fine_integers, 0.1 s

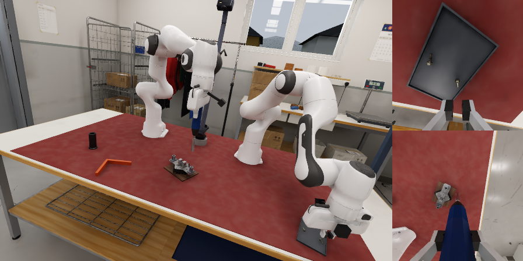R 510 95 363, 0 0 -100, 100 -1 0, 34. L 605 666 52, -1 0 -100, -27 96 0, 12. Camera 1262 304 576, -90 -25 -35, -31 94 13
50958,9517,36279,-22264,-22140,-7,3417,60482,66640,5242,4245,-31057,46,1220

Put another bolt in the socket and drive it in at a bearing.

50946,9534,36430,-22265,-22139,-10,2417,59795,66410,3642,4254,-31068,50,2224
